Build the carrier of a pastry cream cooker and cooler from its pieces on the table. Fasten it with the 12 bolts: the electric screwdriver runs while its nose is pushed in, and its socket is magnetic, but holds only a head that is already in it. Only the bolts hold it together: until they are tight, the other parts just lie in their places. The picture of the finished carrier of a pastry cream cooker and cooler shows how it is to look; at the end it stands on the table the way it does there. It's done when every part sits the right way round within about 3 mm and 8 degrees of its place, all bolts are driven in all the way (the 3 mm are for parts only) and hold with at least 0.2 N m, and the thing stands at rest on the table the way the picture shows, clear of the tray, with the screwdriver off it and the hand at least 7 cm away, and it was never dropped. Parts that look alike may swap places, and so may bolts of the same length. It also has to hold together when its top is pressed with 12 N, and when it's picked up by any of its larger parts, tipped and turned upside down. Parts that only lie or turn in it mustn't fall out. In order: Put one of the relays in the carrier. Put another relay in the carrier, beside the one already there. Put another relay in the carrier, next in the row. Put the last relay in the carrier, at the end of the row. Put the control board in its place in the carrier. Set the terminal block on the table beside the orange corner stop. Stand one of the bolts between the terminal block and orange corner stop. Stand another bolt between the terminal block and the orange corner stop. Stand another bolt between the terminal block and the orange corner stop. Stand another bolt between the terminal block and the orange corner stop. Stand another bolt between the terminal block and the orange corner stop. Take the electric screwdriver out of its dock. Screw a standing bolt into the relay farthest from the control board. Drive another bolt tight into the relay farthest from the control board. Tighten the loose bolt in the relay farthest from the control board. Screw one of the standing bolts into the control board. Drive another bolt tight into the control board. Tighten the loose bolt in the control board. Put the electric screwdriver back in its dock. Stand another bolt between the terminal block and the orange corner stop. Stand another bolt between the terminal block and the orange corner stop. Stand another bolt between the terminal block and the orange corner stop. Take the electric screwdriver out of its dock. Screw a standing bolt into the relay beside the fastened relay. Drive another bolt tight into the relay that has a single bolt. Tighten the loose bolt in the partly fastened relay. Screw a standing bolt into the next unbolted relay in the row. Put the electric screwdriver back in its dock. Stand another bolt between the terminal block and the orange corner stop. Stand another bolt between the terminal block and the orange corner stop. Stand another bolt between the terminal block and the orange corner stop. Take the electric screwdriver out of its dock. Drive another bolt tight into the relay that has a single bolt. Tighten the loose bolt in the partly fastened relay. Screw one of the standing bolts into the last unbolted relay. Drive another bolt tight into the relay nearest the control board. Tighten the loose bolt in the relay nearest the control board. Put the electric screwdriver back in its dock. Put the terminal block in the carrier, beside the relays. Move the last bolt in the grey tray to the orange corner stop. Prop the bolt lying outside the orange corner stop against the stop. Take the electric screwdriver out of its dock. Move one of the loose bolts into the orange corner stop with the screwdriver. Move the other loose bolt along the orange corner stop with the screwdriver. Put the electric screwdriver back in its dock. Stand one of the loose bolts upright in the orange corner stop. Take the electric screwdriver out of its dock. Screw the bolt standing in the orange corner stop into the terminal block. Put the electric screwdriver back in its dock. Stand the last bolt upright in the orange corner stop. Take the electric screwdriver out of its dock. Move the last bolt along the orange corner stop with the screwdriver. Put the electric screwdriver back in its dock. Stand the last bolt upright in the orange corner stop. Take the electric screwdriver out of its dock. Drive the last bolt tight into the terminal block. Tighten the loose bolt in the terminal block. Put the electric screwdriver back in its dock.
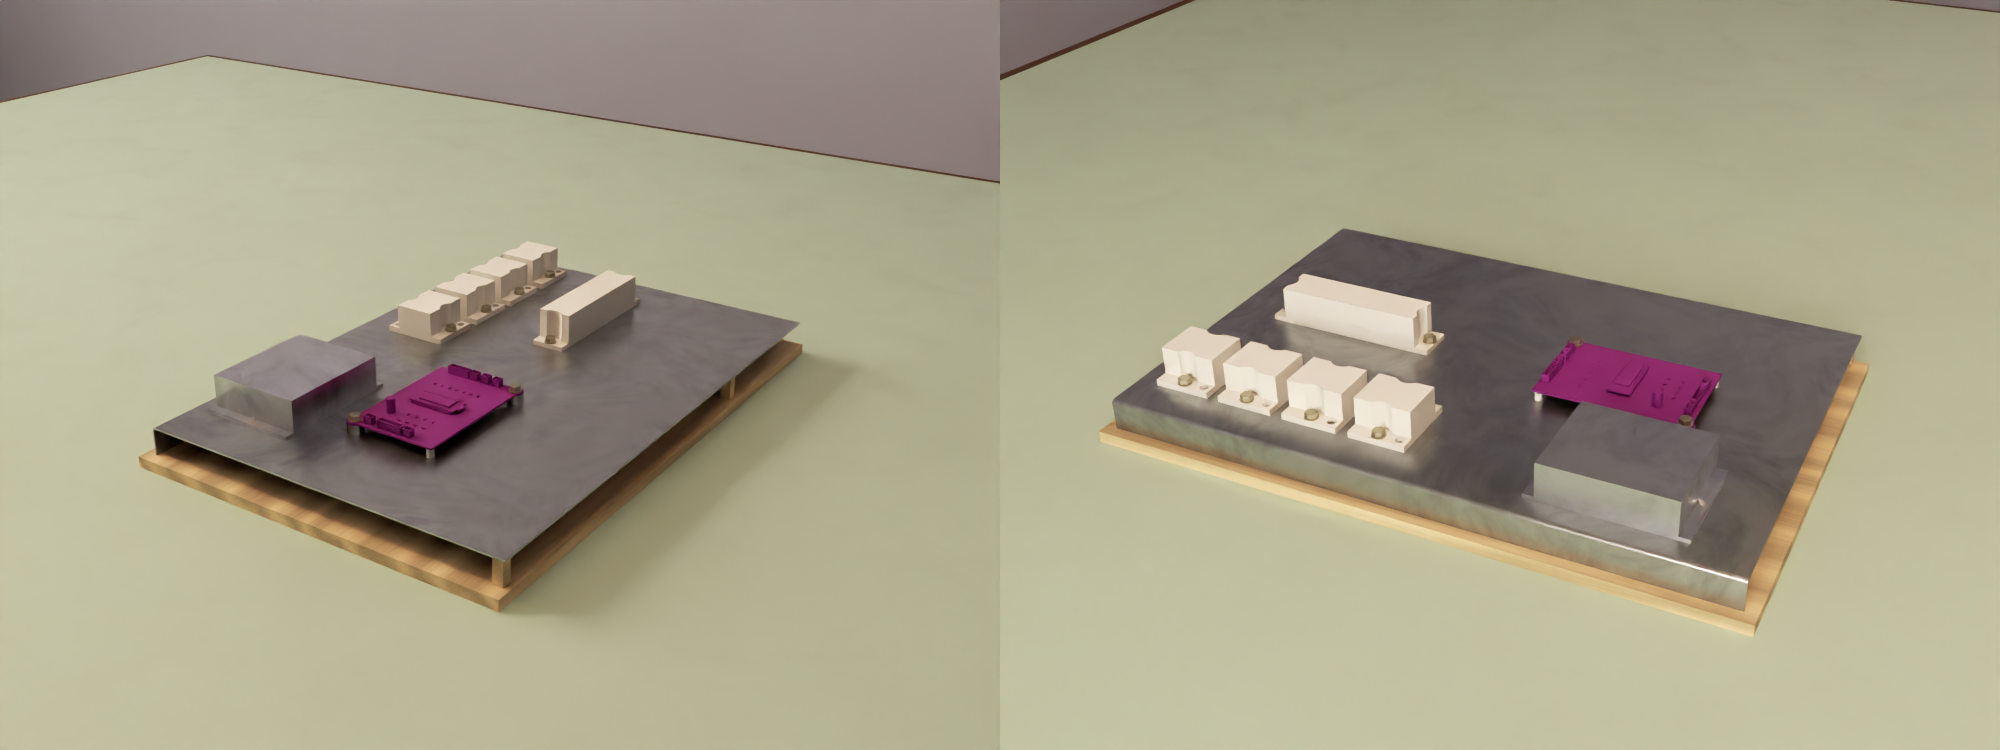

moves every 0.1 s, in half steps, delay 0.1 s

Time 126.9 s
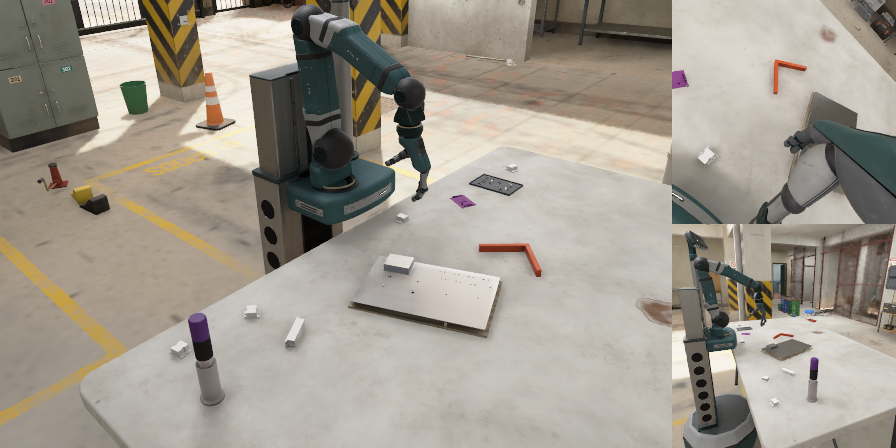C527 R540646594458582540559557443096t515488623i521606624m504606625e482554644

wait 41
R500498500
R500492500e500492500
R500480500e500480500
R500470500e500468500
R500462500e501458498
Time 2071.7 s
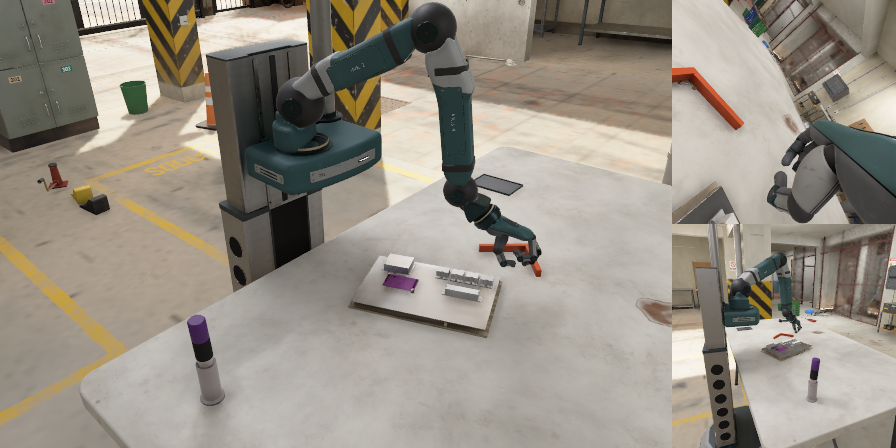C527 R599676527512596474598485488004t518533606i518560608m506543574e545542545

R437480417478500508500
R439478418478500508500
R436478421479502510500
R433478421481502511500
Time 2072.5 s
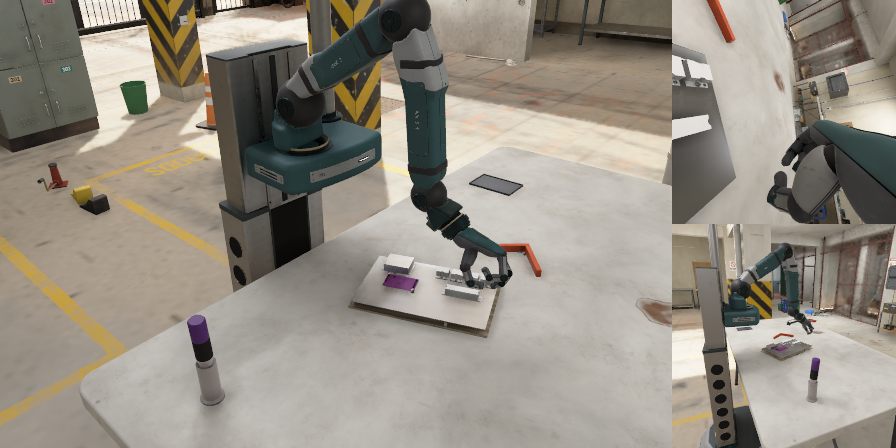C527 R572667495499585448599495491004t518533606i518560608m506543574e531535531

R420482434482502515500
R419482435482504515500
R419482438484504516500
R418482441483504517500
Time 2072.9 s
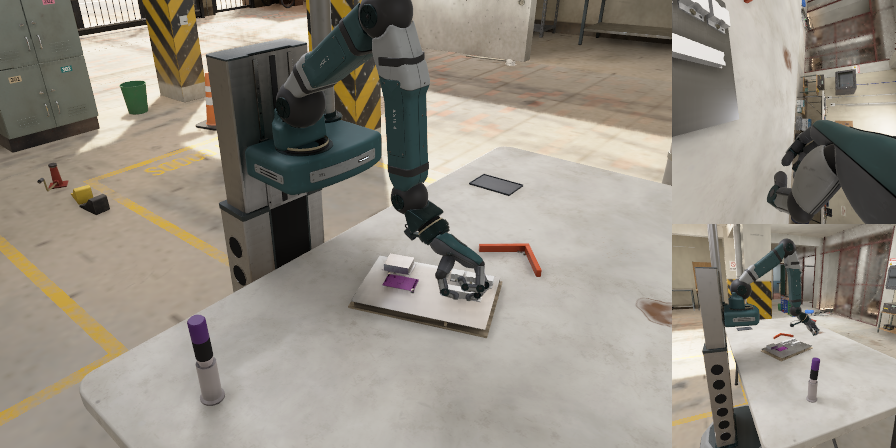C527 R554662479488576436599506489004t518533606i518560608m506543574e520531524

R417480442484502519500
R414480445484504519500
R409482448486504520500
R407480453486504520500
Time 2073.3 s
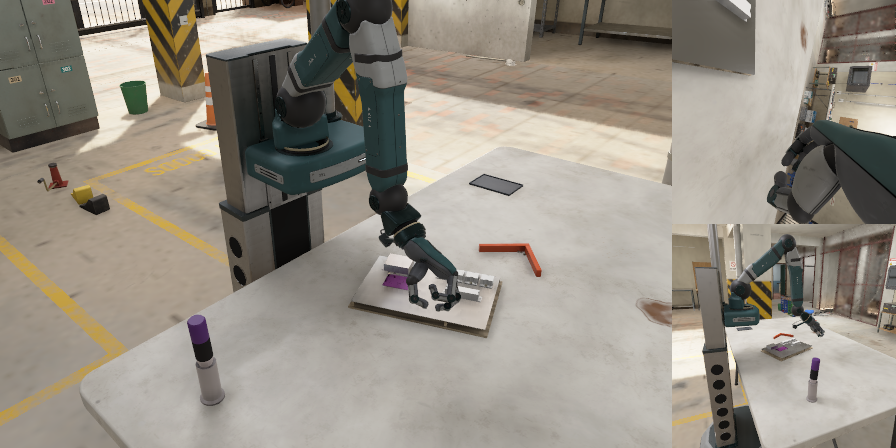C527 R538658468479567429598516486004t518533606i518560608m506543574e512529521

R404478455487504522500
R403480456487504522500
R403482459488504523500
R404480464491504523500
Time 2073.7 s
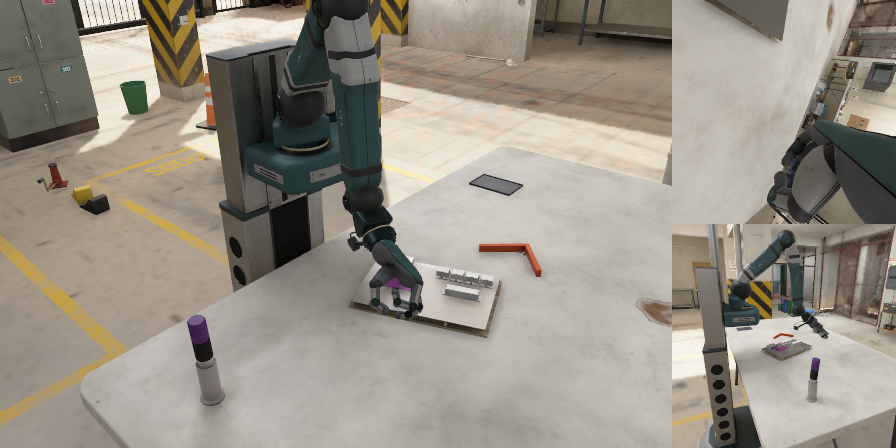C527 R516653457466554423593531481004t518533606i518560608m506543574e499526517

R402480468491504523500
R400480469491504523500
R401480473491504523500
R407482479494504524500
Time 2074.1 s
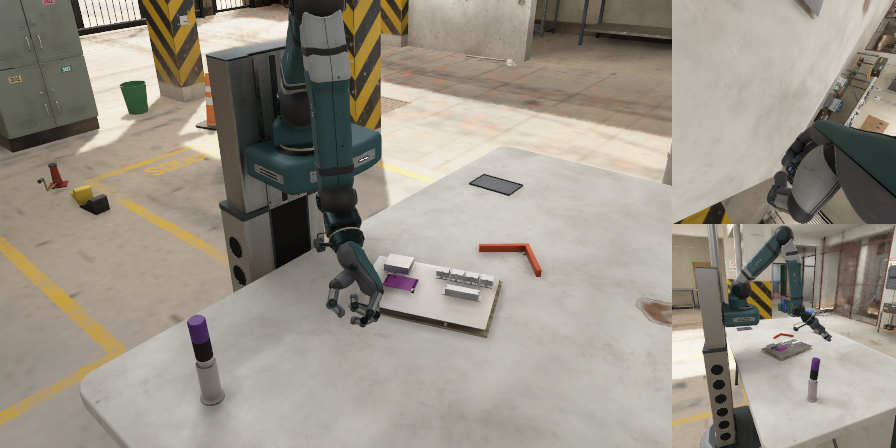C527 R495648450456542421586546476004t518533606i518560608m506543574e489524516

R426486487496504519500
R445488491498502513500
R468492496498502507500
hold
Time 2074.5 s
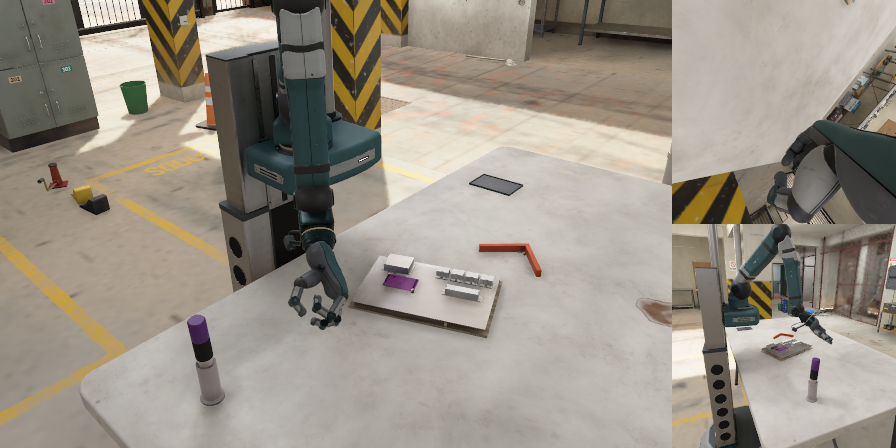C527 R481645448450534420579555473004t518533606i518560608m506543574e483523517

R496500498
hold
hold
hold
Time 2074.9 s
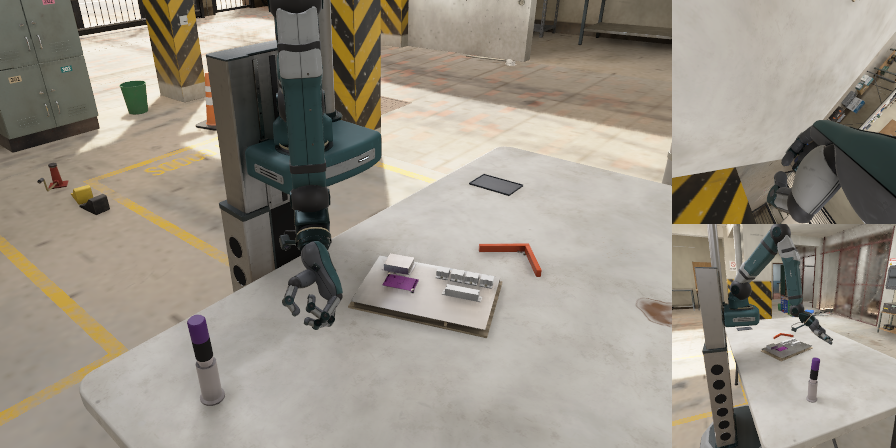C527 R480645447449533420579555473004t518533606i518560608m506543574e483523517

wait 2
B493500500
B478500500
R495498504500500500500 B463500499
B457500498
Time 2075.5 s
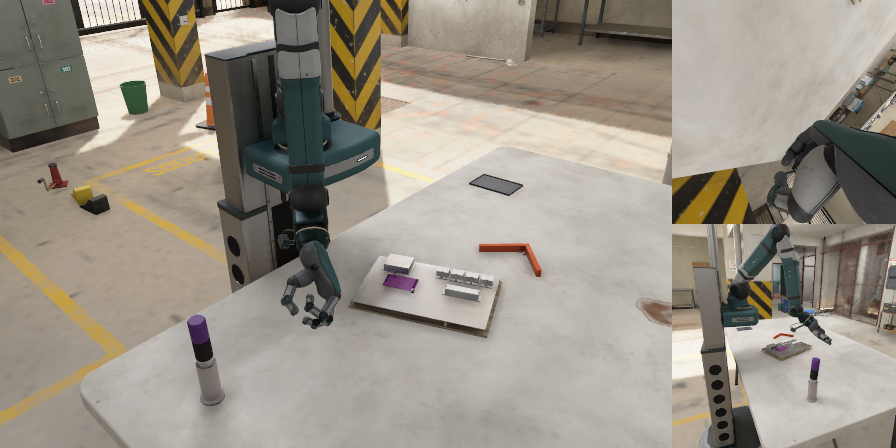C527 R477645451450533420579556473004t518533606i518560608m506543574e477523523

R497498503 B460500498
B471500499
B487500497
R495502497500502500500 B495500487
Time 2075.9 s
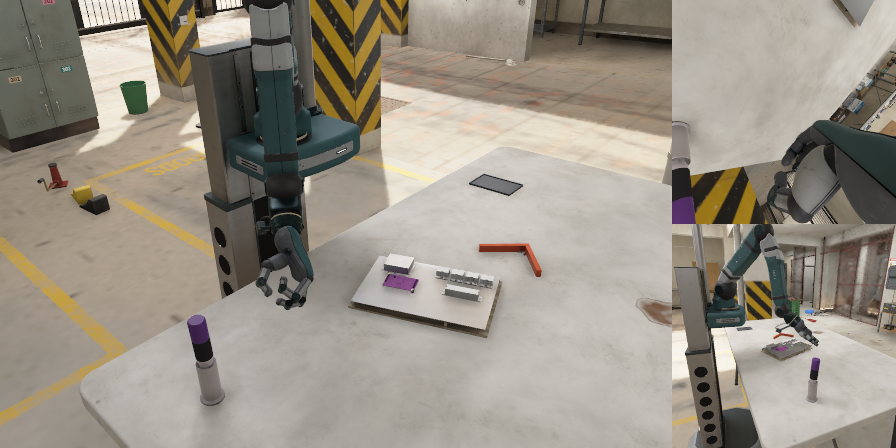C527 R465644463449533420579555473004t518533606i518560608m506543574e469523533

R476502494501506502500 B494500472
R455500497500510500500 B490501459
R450498502500510500500 B488501457
B491500468
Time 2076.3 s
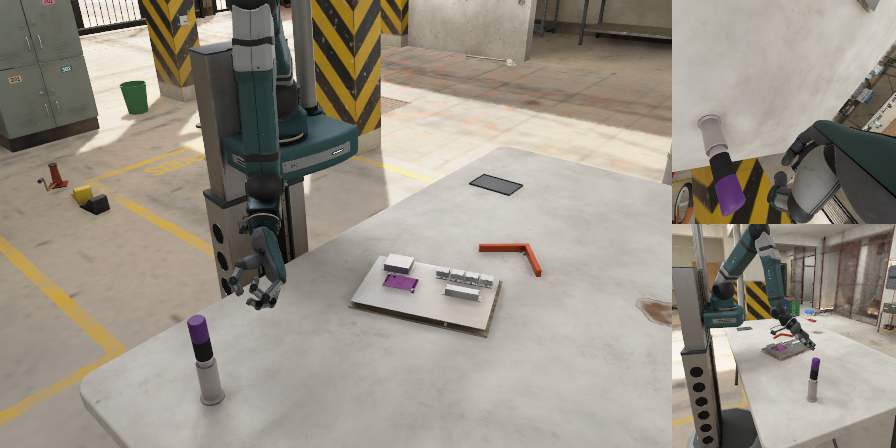C527 R444645465438533429574555462004t518533606i518560608m506543574e455523534

R513500498500498500500 B496500486
R542500495500492500500
R547500496500490500500
R533500500500492500500
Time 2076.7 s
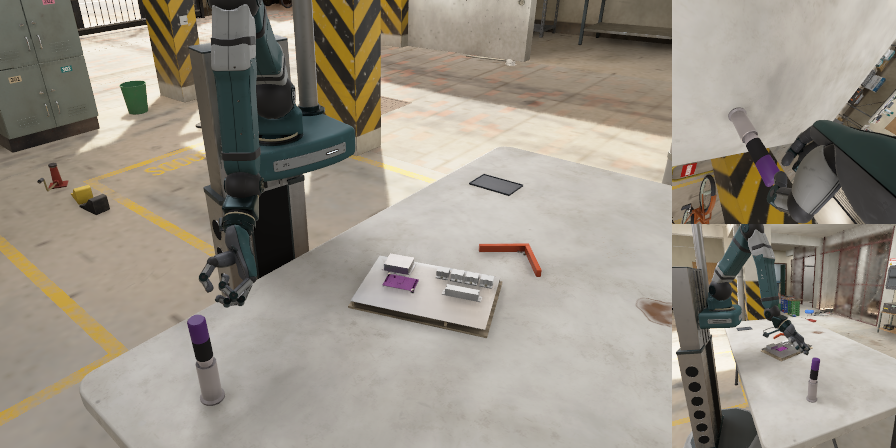C527 R439645467436533430573556460004t518533606i518560608m506543574e454523535

R516500501
R507500498
hold
R501500501
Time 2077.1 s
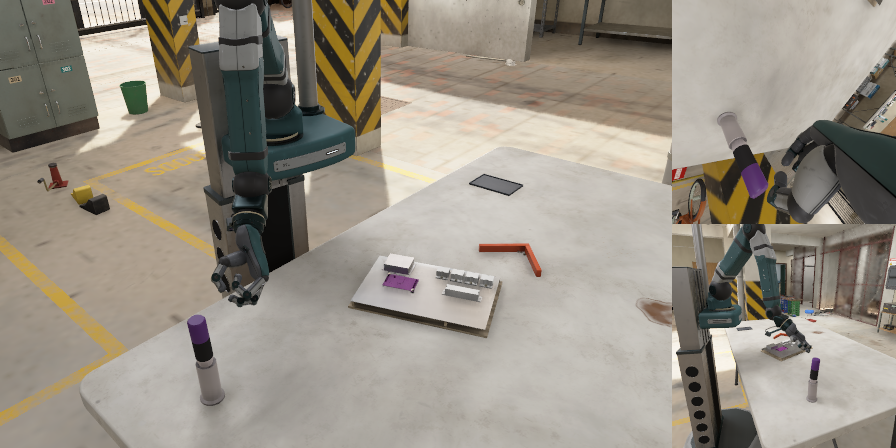C527 R444645467439533428574556463004t518533606i518560608m506543574e457523535

hold
R499500499
R500500500
hold
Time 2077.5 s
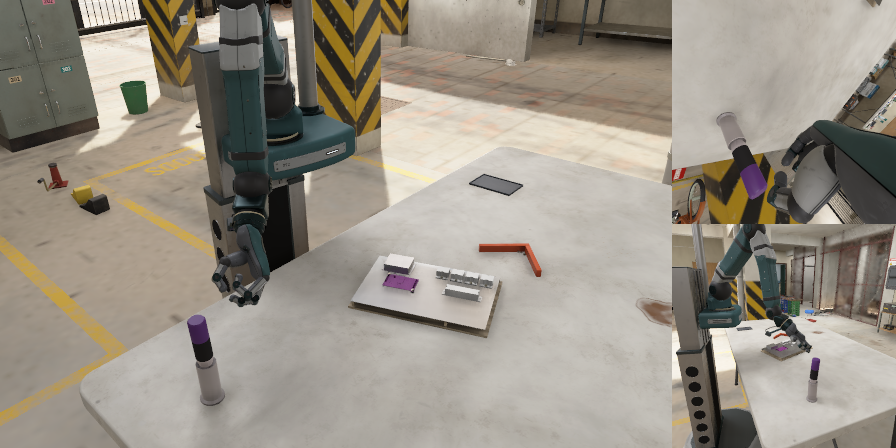C527 R444645467439533428574556463004t518533606i518560608m506543574e457523535

hold
E495499
E475494
E445487
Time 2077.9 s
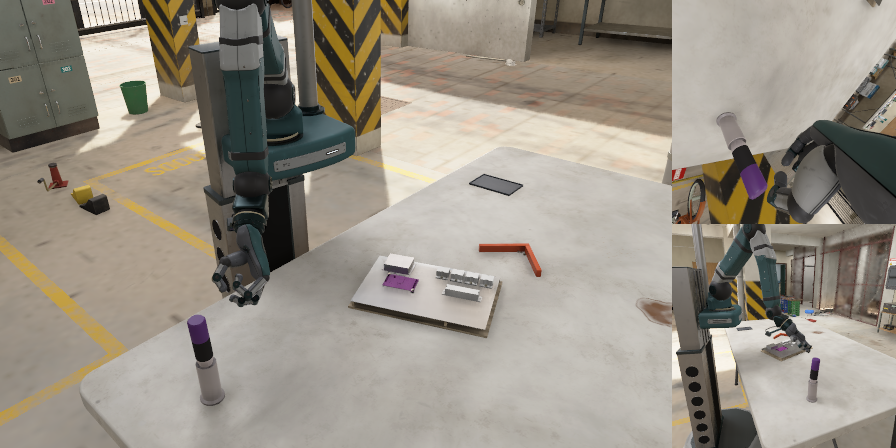C527 R444645467439533428574556463004t518533606i518560608m506543574e457523535

E411480
E383473
E367470
E366469
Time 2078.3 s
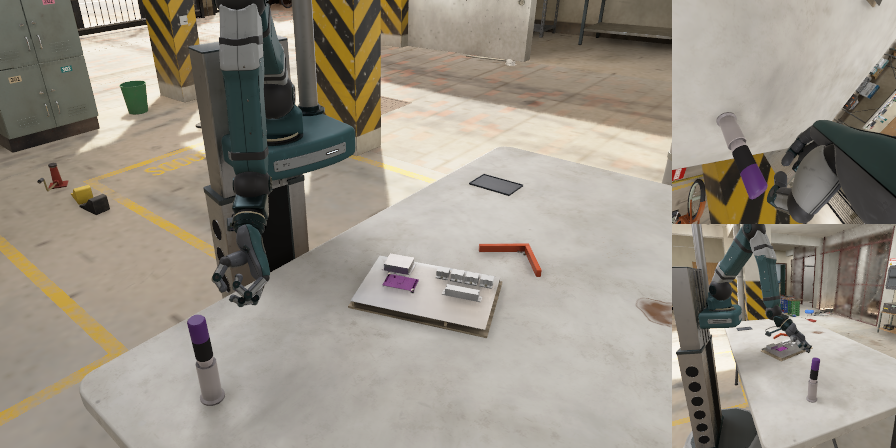C527 R444645467439533428574556463004t518533606i518560608m506543574e457523535

E379472
E406478
E442486
hold
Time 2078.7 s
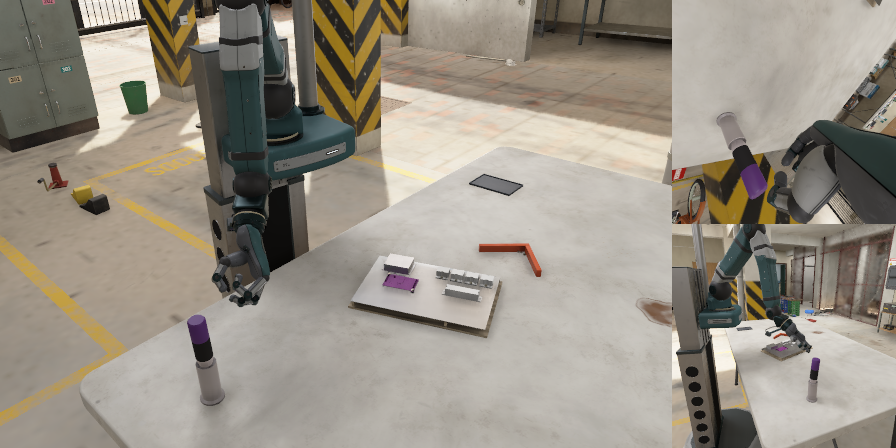C527 R444645467439533428574556463004t518533606i518560608m506543574e457523535

hold
hold
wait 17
Rt500499502i499503502m500500501
Rt500487512i498518508m499504511
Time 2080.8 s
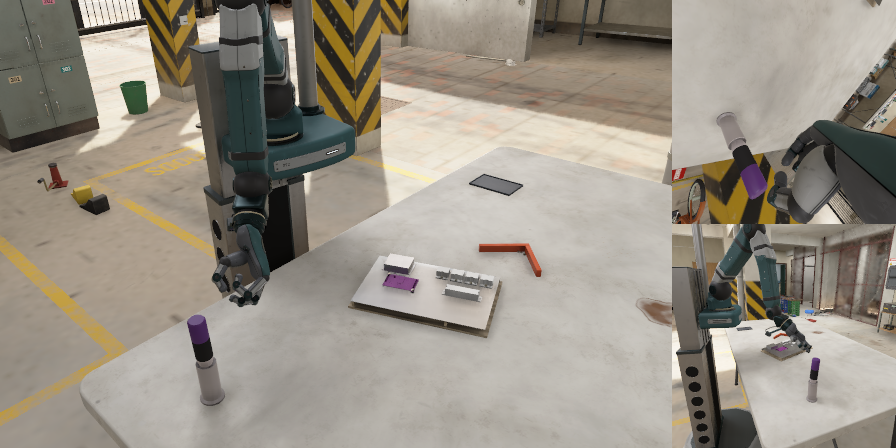C527 R444645467439533428574556463004t518533606i518560608m506543574e457523535

Rt499460516i498539509m498527535
Rt496440504i499555501m496565538
Rt497446491i501546494m498579522
Ri503530491m500560502
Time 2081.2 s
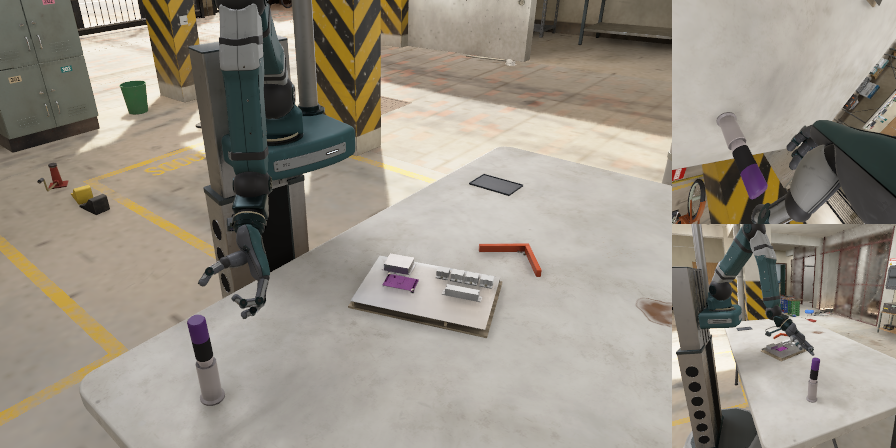C527 R444645467439533428574556463096t515479618i516614614m503597617e457523535

Rt500485489i503516493
Rt501492493i504508496m501512495
hold
hold
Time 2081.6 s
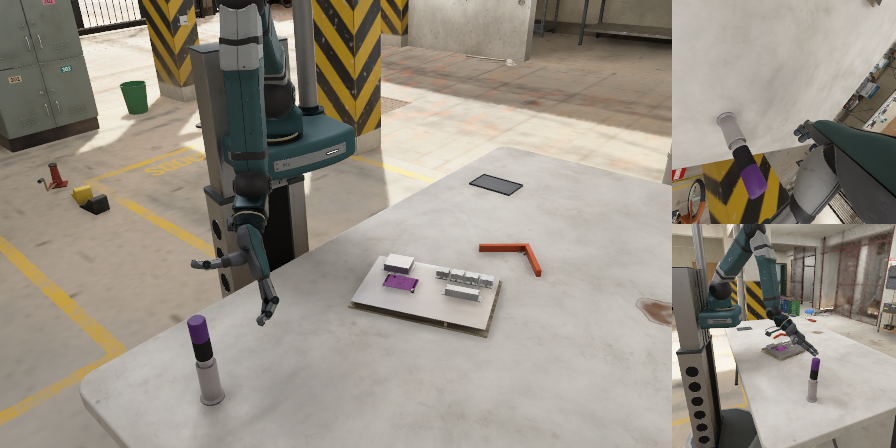C527 R444645467439533428574556463096t515464607i520629608m504627609e457523535

hold
hold
R496508493500498502500
R490518482499498506500
R484526475500496510500
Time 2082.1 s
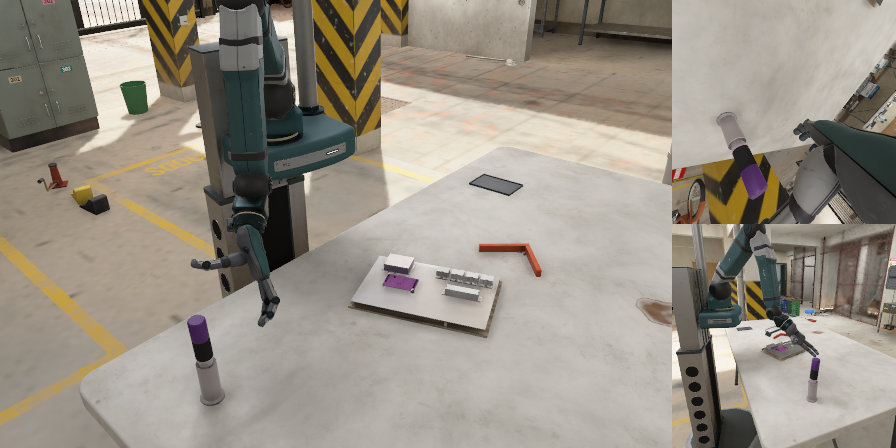C527 R444645466439533428574556463096t515464606i521630607m504630608e457523534

R483528469501494512500
R486524475500496510500
R490520482499498506500
R494512491499498504500
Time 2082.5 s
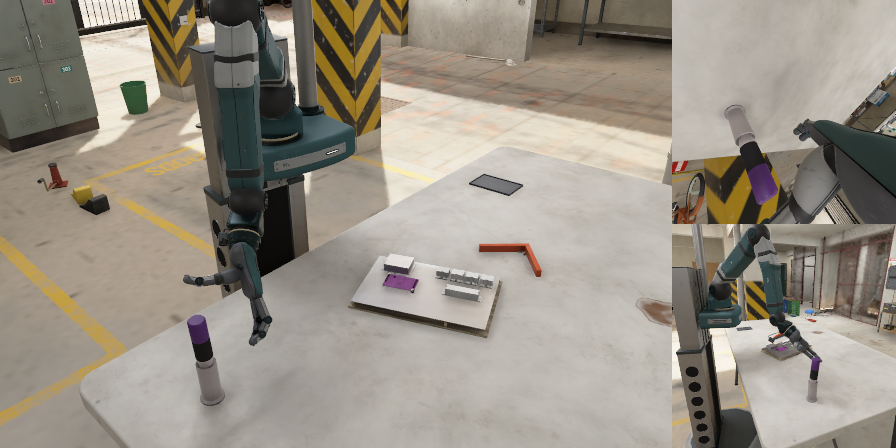C527 R440651460439528425571562466096t515464606i521630607m504630608e454531527

R497504497
hold
hold
hold
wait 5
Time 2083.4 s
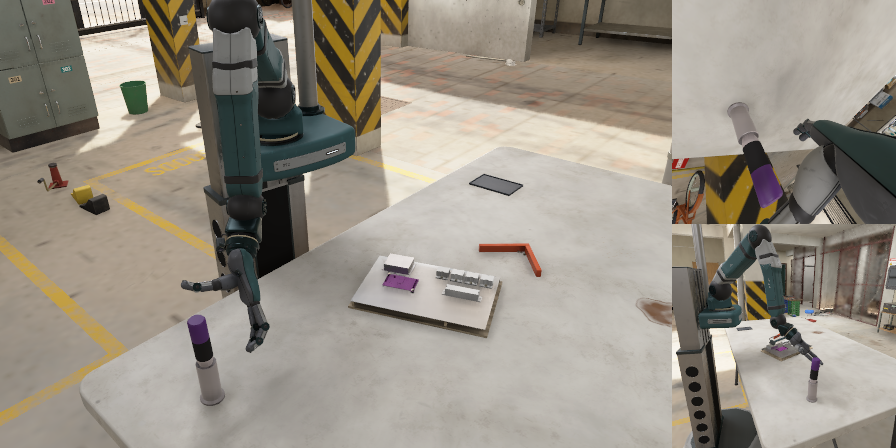C527 R440652459440527425570563466096t515464606i521630607m504630608e454531527

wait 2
R497500497
R482506484500504500500
R464512469500506500500
R454516461500508500500
R454516459500508500500
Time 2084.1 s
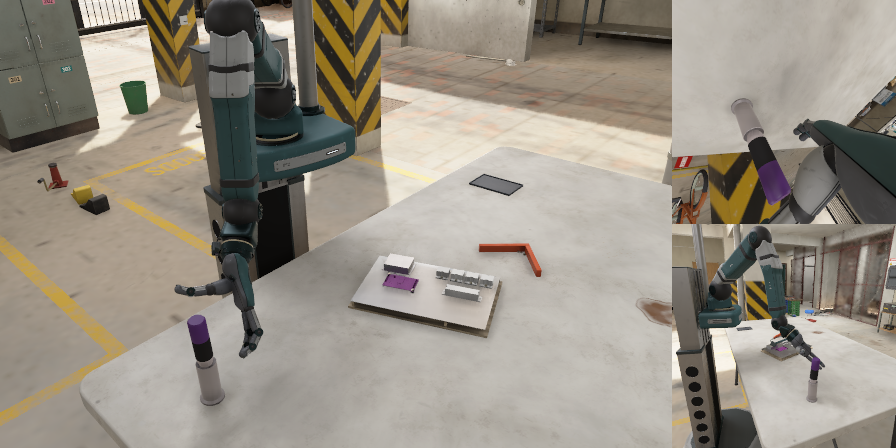C527 R434654454437527427569563464096t515464606i521630607m504630608e451535524

R459514466500508500500
R467512473500506500500
R477510479500504500500
R484508485
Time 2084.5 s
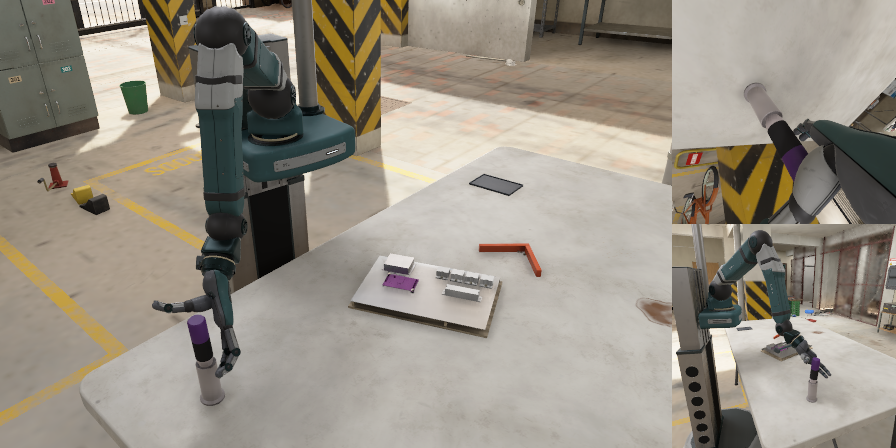C527 R426657447433527430567563460096t515464606i521630607m504630608e448539522

R487504489500502500500
R488502491500502500500
R492502494
hold
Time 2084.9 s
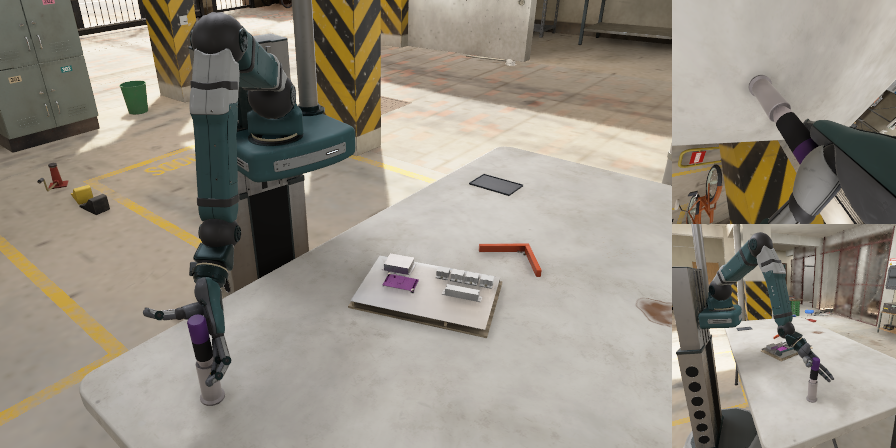C527 R423658445432527431566563459096t515464606i521630607m504630608e447540521

R500500500
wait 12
Rt508505504i500496502m500499500
Rt537530512i501481506m500490504
Rt560564505i502463503m501476506
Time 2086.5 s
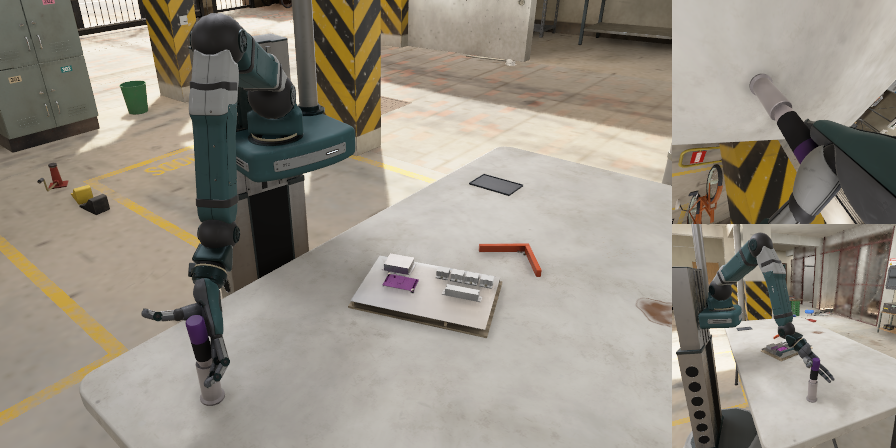C527 R423658445432527431566563459096t519466608i521627608m504629608e446541521

Rt557595484i502461498m501467505
Rt520605463i501470493m501469501
Rm500480500
Rt484542479i500494496m500486497
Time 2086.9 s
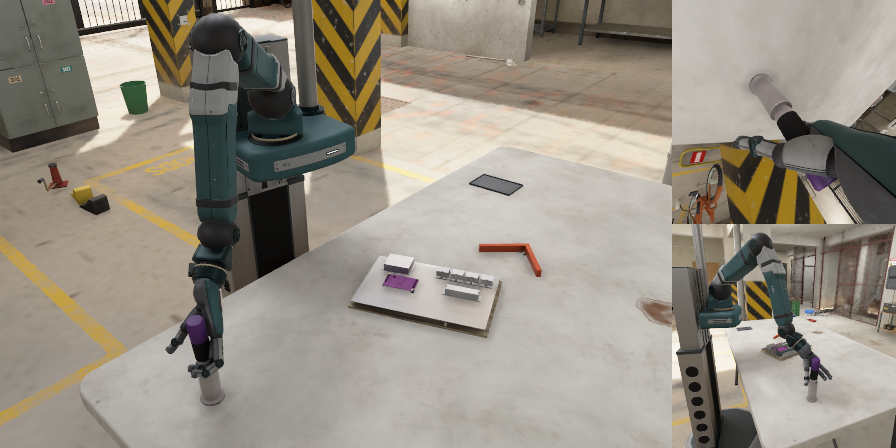C527 R423658445432527431566563459025t584553600i523587608m505598614e446541521

Rt486518492
Rt483518492i500499499
Rt481518493i500499500
R504502499t478518493
